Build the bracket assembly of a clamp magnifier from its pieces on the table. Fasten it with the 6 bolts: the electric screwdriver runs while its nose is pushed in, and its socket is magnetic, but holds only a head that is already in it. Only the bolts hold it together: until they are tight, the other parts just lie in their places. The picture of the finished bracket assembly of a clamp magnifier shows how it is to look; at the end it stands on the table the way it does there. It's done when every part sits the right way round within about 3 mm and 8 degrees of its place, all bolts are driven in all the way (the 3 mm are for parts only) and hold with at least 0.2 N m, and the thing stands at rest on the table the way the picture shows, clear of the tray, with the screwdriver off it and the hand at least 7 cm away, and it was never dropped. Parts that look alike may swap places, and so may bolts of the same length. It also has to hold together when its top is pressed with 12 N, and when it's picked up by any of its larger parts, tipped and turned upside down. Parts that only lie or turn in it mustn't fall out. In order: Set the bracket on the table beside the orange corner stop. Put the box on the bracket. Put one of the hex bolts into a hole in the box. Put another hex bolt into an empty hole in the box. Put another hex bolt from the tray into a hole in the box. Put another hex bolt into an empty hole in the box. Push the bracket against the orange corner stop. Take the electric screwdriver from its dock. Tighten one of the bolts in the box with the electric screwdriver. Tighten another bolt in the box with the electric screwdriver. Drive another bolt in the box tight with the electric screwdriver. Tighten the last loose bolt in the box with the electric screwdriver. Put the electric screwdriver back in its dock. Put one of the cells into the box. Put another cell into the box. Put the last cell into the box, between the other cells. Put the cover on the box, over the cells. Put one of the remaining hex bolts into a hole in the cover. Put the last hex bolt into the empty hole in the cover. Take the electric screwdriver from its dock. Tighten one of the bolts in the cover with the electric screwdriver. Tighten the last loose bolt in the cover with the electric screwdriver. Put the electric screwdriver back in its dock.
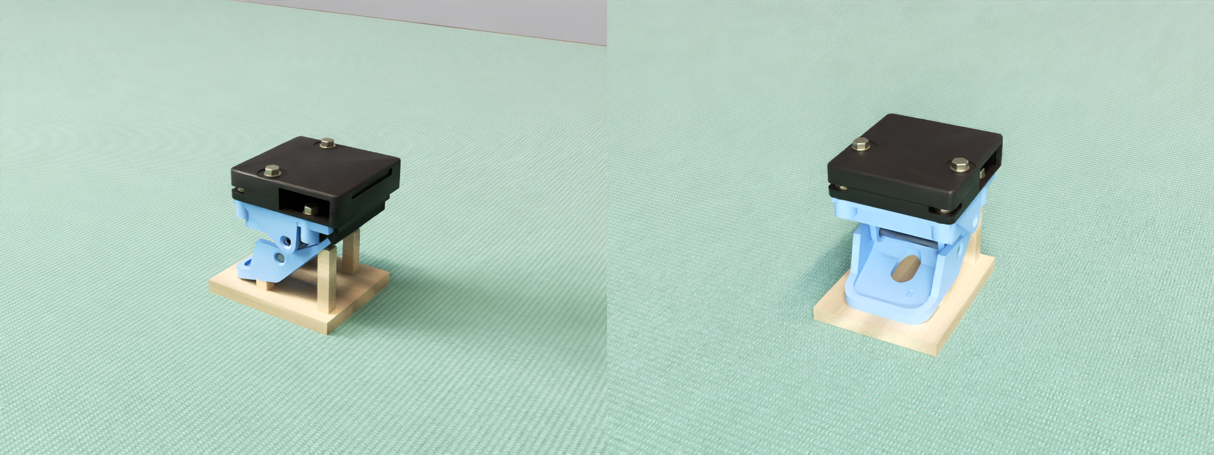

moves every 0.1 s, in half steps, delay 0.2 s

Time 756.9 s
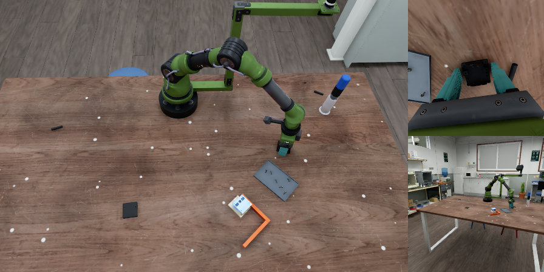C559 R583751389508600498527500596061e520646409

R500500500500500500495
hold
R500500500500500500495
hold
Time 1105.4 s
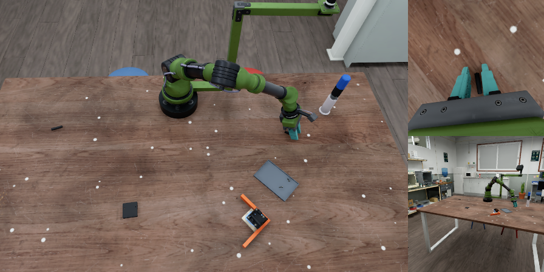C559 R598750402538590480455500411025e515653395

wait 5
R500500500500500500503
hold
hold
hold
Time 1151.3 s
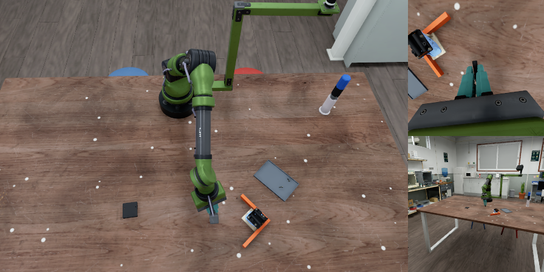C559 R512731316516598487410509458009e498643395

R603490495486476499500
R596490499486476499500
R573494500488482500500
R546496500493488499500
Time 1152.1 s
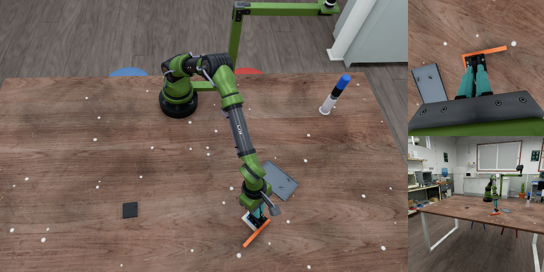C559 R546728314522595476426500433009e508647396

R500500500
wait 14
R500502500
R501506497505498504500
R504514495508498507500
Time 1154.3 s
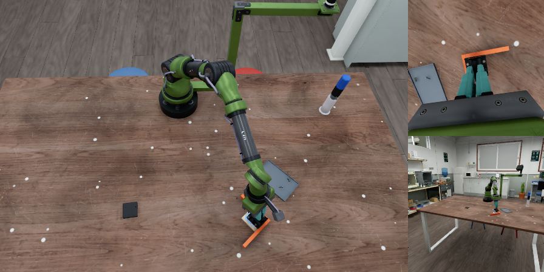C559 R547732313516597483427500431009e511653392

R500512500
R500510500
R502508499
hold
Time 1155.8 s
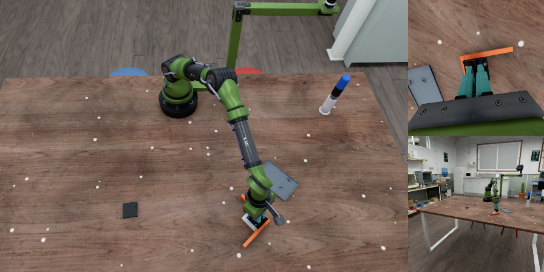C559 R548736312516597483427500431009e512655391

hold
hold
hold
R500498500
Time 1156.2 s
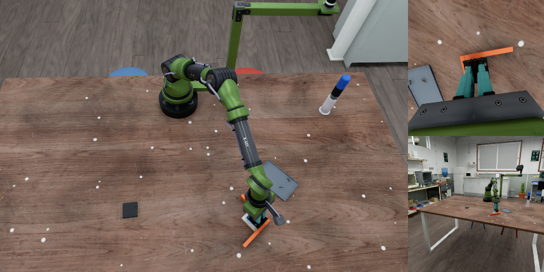C559 R548736312516597483427500431013e512655391

R500496500500500500540
R500488500500500500540
R499480498500500500540
R500472500500500500540
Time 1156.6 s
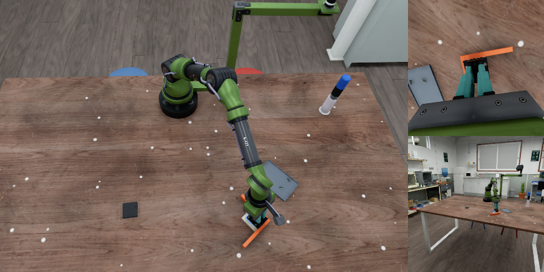C559 R548736312516597483427500431013e512655391

R500470500500500500540
R500476500500500500540
R500484500500500500530
R500492500
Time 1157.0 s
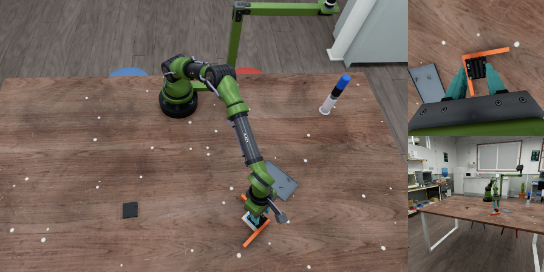C559 R548730312516597483427500431047e511654392

hold
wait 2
R500500500
hold
hold
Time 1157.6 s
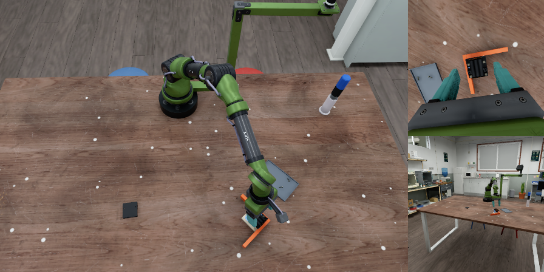C559 R548728312516597483427500431070e511653392

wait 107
R496500500
R485502502501496502500
R467502502500492504500
R441506505500486504500
R417508507501480506500
R405508510502478508500
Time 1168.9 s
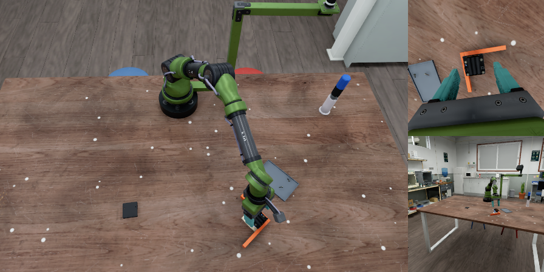C559 R543729313515598484430499428070e508650393

R400508510502476508500e453472501
R399508508501476506500
R399508508501476506500
R402510509502476508500
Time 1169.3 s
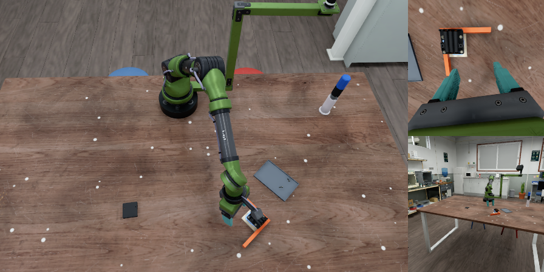C559 R524730315513598487442497419070e501646393

R401510507502476508500
R400508505502476508500
R400508505502476508500
R399508508503476505500
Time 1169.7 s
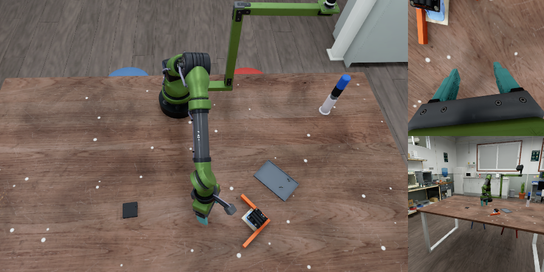C559 R503732316510599490458495409070e492643392

R400508510503476505500
R401508512504476507500
R401510512504476507500e472504491
R400510510503476505500
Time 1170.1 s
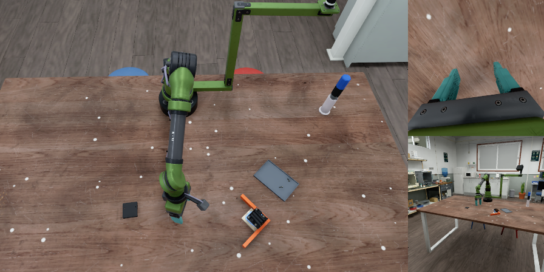C559 R481734318507600493475495403070e483642391

R400510510503476505500
R399510508503476505500
R401510507503476505500
R405508507503476505500
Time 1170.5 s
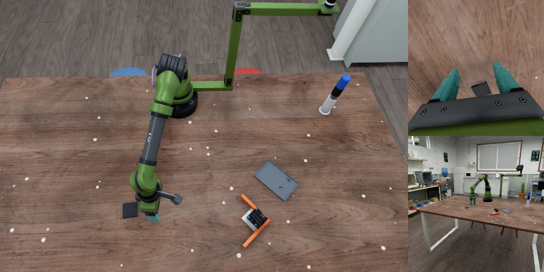C559 R459736320504600497493497400070e476643389

R422506507505480504500e478518485
R448504506504486503500
R472502504501492502500
R487500501
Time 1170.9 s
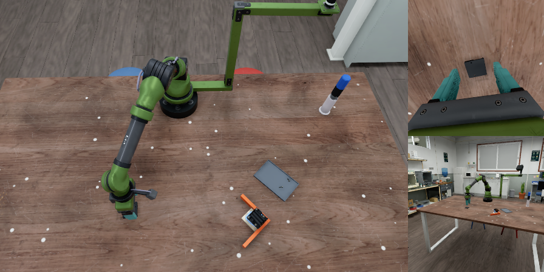C559 R438738322501600501512501401070e467647385

R496500500
hold
hold
hold
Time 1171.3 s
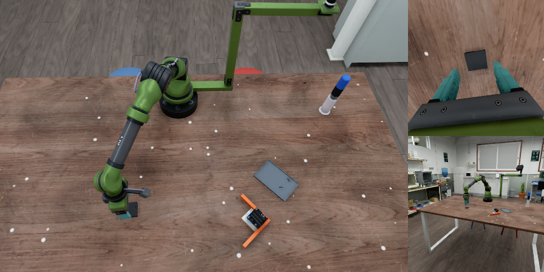C559 R435738323500600501514501401070e467647385

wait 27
R500504500
R502510499
R502522499
R500534500
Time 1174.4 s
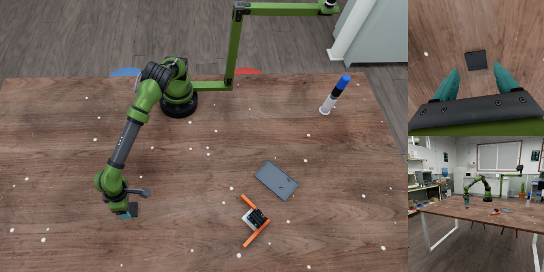C559 R435739322500600500514500401070e467647385

R500542500
R500544500
R500536500
R500526500
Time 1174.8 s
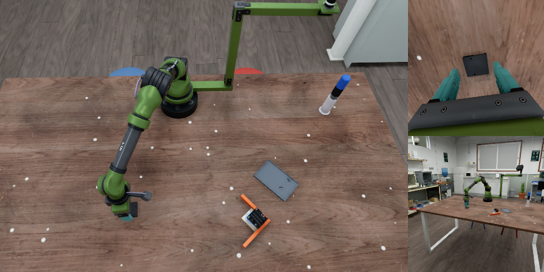C559 R436746322500600501514501401070e466650383

R500516500
R500508500
R500504500
hold
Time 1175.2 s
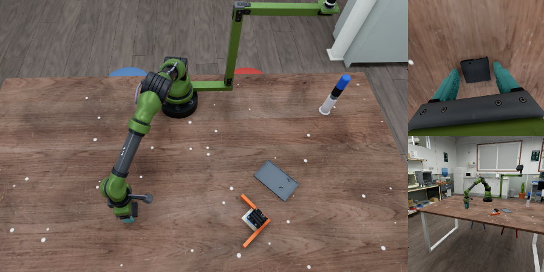C559 R436751322500600501514501401070e466653381

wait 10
R500500500500500500494
hold
R500500500500500500494
R500500500500500500494
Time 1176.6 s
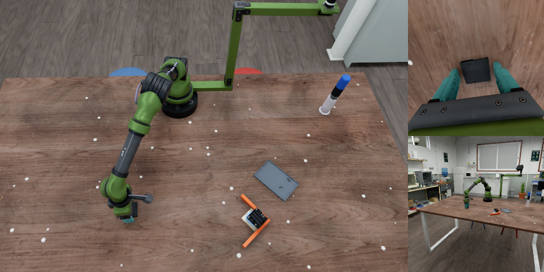C559 R436752322500600501514500401070e466653380

hold
R500500500500500500494
hold
R500500500500500500494
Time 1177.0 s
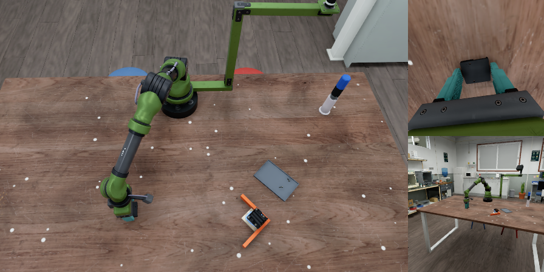C559 R436752322500600500514500401053e466653380

hold
R500500500500500500494
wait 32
R500498500
R500494500
R503484498
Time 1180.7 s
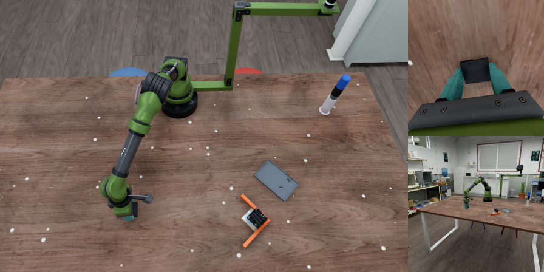C559 R436752322500600501514500401053e466653380

R508474498
R524468498500496500500
R551470497500490500500
R575476495500488500500
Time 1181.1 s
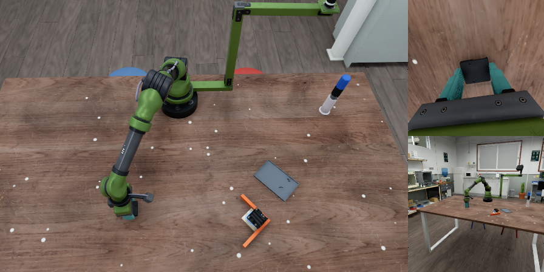C559 R437747322500600500514500401053e467651381

R593482494500486500500
R601484492500484500500e559490511
R600484490500484500500
R600482490500484500500
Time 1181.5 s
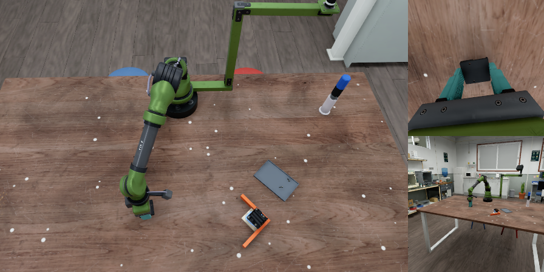C559 R454742321500600500524500403053e474647385

R603482491500484500500
R603484491500484500500
R603484491502484499500
R604484493502484499500
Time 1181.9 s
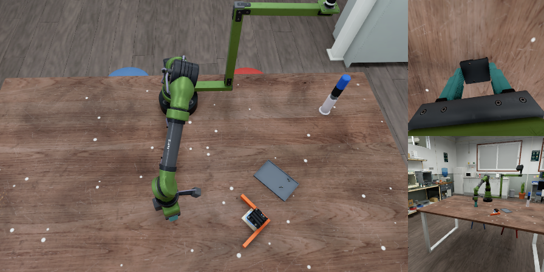C559 R476739319500600500536500407053e485646387

R604484493500484500500
R602484494500484500500
R601482492500484500500
R603482491499484498500
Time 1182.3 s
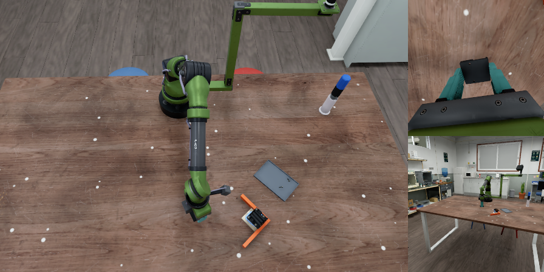C559 R499735317500600501547501412053e494647388

R602482489499484498500
R602482489500484500500
R603482491500484500500
R599484493500486500500
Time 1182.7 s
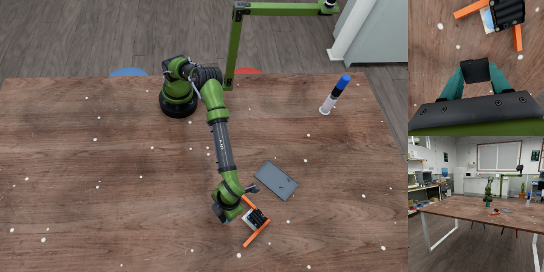C559 R521731315500600501557501418053e501652388

R594484491501486497500
R576488492501488497500
R550492495500492500500
R529496498
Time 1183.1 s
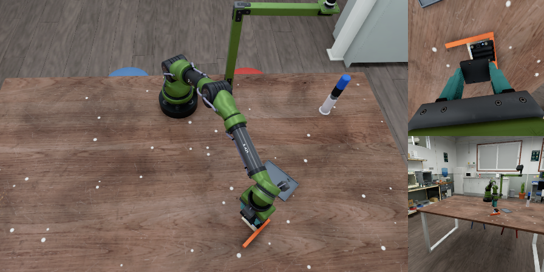C559 R542727313500600501566501425053e509662384

R512498498499498498500
hold
hold
hold
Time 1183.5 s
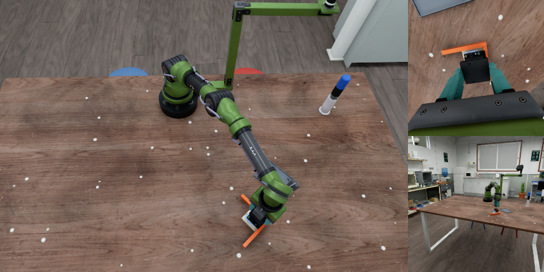C559 R547727313500600501568500427053e511670382

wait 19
R500502500
R500506500497500499500
R501516502494500497500
R501526502491500491500
R498532501489500488500
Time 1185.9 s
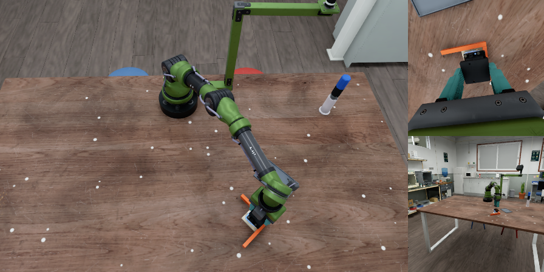C559 R547727313501600500568500427053e511669382

R498532501488500491500
R499524503492500493500
R499514503
R500508500
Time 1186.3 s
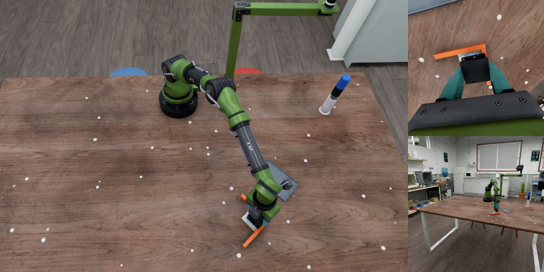C559 R547734313508599492568489427053e512660387

R500506500
R500504500
hold
R502500499
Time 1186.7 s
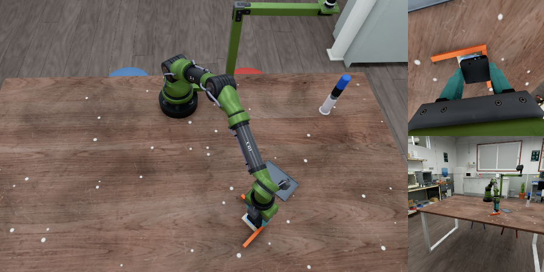C559 R547736313509599491568487427053e512660388

R503500498
R503500498499500503500
R502500499500500509500
R502502499503500514500
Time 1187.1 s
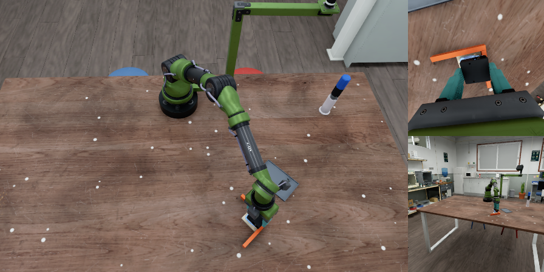C559 R547736313509599491568487427053e512660387

R502504499504500516500
R499502498504500516500
R499500498503500514500
R500500500500502509500
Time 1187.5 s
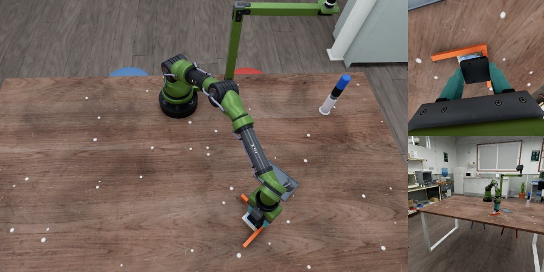C559 R548737313500600493568495427053e514665386

R500500500500500504500
R499500498
hold
R499502498501500497500
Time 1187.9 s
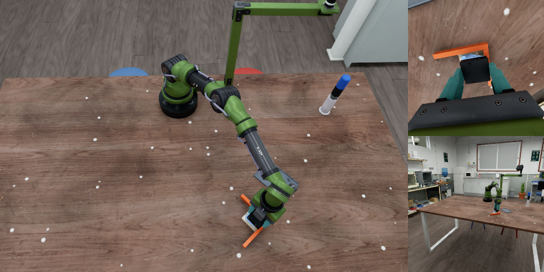C559 R547737313492600494569501427053e516670384

R499502498503500494500
R499502498507500492500
R499502498508500493500
R498504501506500494500
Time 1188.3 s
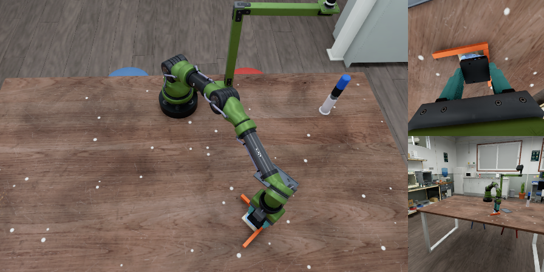C559 R547737313495600496569501427053e515670384

R500504500504500495500
hold
hold
hold
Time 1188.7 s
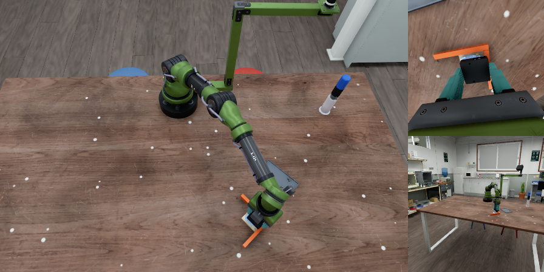C559 R547738313499600501569501427053e513672382

hold
hold
hold
hold
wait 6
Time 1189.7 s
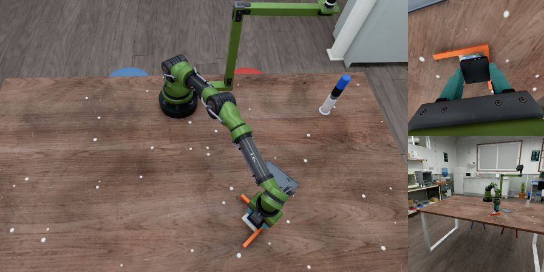C559 R547738312499600501569501427053e513673381

hold
hold
hold
hold
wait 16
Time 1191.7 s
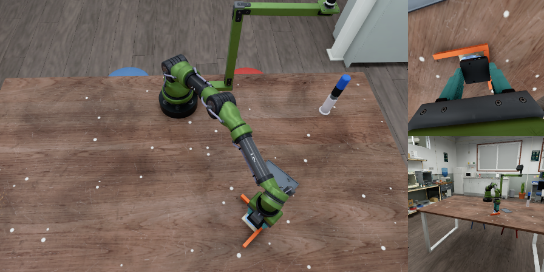C559 R547738312499600501569501427053e513673381

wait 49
R500500500500500500514
R500500500500500500511
hold
hold
hold
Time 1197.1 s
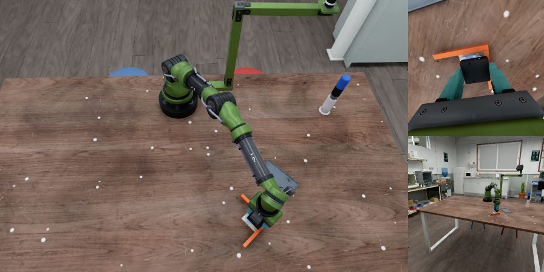C559 R547738312499600501569501427053e513673381

hold
hold
R500498500
R500492500
R501480502500502500500
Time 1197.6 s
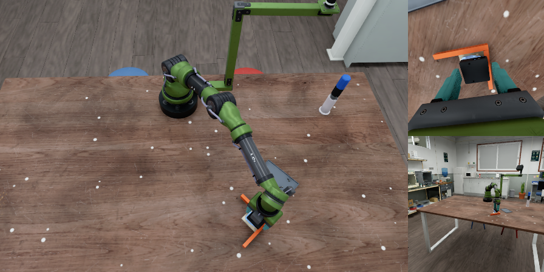C559 R547738312499600501569501427064e513673381

R505470504500504500494
R515464519498510505500
R527462536497520511494
R541468553495530516494
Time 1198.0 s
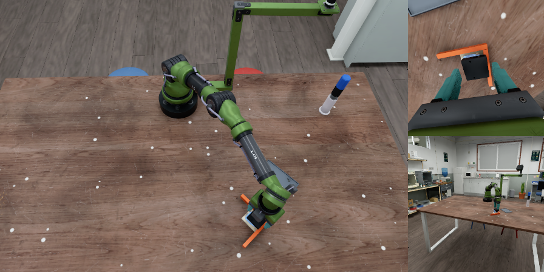C559 R548733313499600501567501426063e513671382

R550478566496538521500
R554490573494542522500
R556498572491542521500
R555516570488540520494
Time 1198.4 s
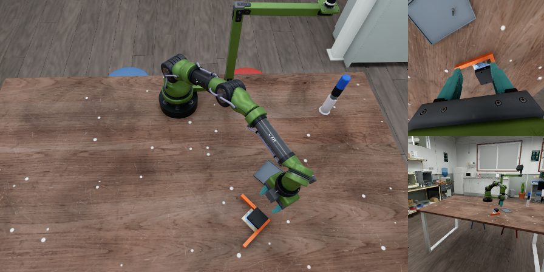C559 R559727327484599499543506410052e523667392

R553532567488538520500
R545548555491530517494
R532558542492522511500
R518550524495514507494
